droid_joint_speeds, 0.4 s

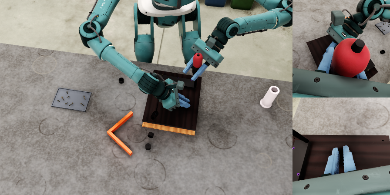R joints 80 30 -89 74 -60 52 -59, 554 -17 826, 4 72 -69, 100 -3 2, 11. L joints 84 37 -78 110 -109 51 22, 506 -8 952, 45 -64 -62, -82 -57 0, 34. Torso joints 276. Base. Camera 1154 -239 1830, -54 6 -84, 10 100 0

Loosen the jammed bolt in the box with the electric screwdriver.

[0.00, 0.00, 0.00, 0.00, 0.00, 0.00, 0.00, 0.90, 0.00, 0.00, 0.00, 0.00, 0.00, 0.00, 0.00, 0.91, 0.000, 0.000, 0.000, 0.000]
